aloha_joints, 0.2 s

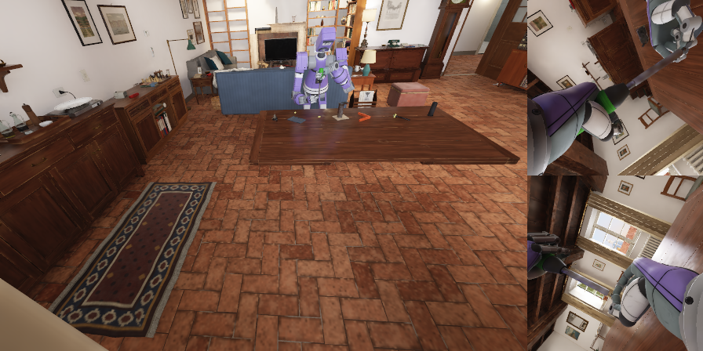R joints 29 8 -8 105 105 -20 4, 542 -49 957, 33 91 26, 93 -36 8, 0, tips 18 41 106, 19 53 108, 6 45 63, -10 43 57. L joints 79 13 -37 114 33 -61 -74, 599 -65 1121, 98 -14 -13, 15 98 13, 0, tips 16 -37 123, 18 -46 124, 6 -41 76, -10 -39 73. Torso joints 394. Base. Camera 2536 -361 1571, -80 -9 -59, -7 100 -5
[1.381, 0.223, -0.649, 1.986, 0.579, -1.064, -1.295, 0.00, 0.016, -0.037, 0.123, 0.018, -0.046, 0.124, 0.006, -0.041, 0.076, -0.010, -0.039, 0.073, 0.501, 0.139, -0.147, 1.834, 1.831, -0.355, 0.075, 0.00, 0.018, 0.041, 0.106, 0.019, 0.053, 0.108, 0.006, 0.045, 0.063, -0.010, 0.043, 0.057, 0.394, 0.000, 0.000, 0.000]

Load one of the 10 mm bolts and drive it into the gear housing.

[1.385, 0.223, -0.648, 1.985, 0.582, -1.071, -1.292, 0.00, 0.022, -0.062, 0.112, 0.023, -0.022, 0.110, 0.006, -0.042, 0.072, -0.010, -0.040, 0.066, 0.508, 0.168, -0.170, 1.842, 1.849, -0.324, 0.079, 0.00, 0.018, 0.044, 0.104, 0.020, 0.050, 0.106, 0.006, 0.044, 0.064, -0.010, 0.042, 0.057, 0.394, 0.000, 0.000, 0.000]
